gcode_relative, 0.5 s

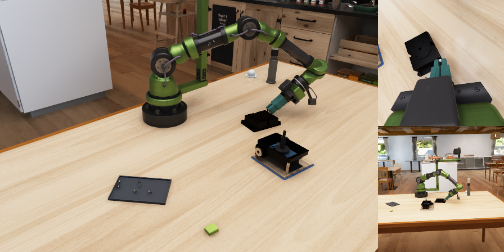R 261 307 33, -37 -65 -66, -85 53 -4, 6. Camera 875 -647 553, -66 58 -48, 66 75 0

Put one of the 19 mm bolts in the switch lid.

G91 G1 X0.2 Y-0.3 Z-4.2 A0.0 B0.0 C0.0 S3.7
